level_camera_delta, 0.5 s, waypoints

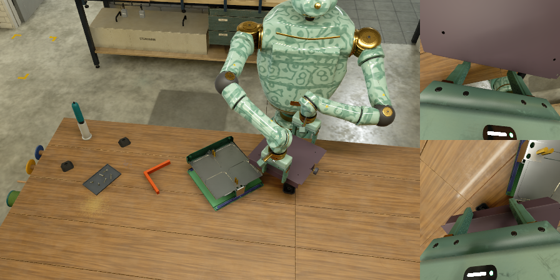R 220 1235 952, 0 100 -3, -80 2 60, 80. L 371 1239 1151, 3 100 0, -80 2 60, 80. Base. Camera 1385, -2 73 68, 100 3 0

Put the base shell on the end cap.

R507499505502501498499 L497497495498500502499 B504478500
